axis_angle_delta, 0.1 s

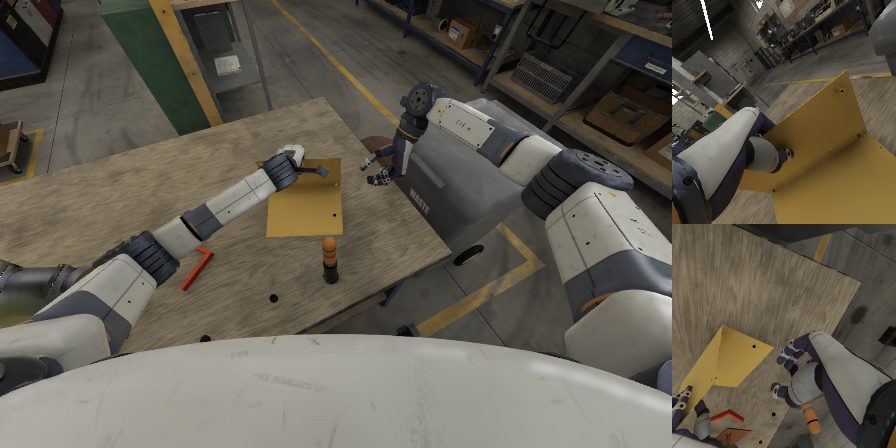R 604 -92 213, -18 86 -48, -18 -51 -84, 30, tips 15 24 124, 24 69 125, 6 69 125, -10 40 66, -21 39 60. L 682 113 148, 32 -2 -95, -95 3 -32, 0, tips 16 -41 124, 21 -50 126, 5 -50 125, -12 -50 121, -28 -50 109. Base. Head 0 58. Camera 120 0 716, 53 0 -85, 0 -100 0

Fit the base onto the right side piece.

right position: -0.1 0.0 0.0; thumb: 0.0 0.0 0.0; index: 0.0 0.0 0.0; middle: 0.0 0.0 0.0; ring: 0.0 0.0 0.0; little: 0.0 0.0 0.0
left position: -1.6 0.2 1.5; rotation: 0.00 -1.00 0.08 7.0; thumb: 0.4 -3.7 -2.2; index: -0.2 2.2 -1.2; middle: 0.0 0.9 -0.5; ring: 0.1 0.4 -0.2; little: 0.1 0.3 -0.1
base: 0.0 0.0 0.0
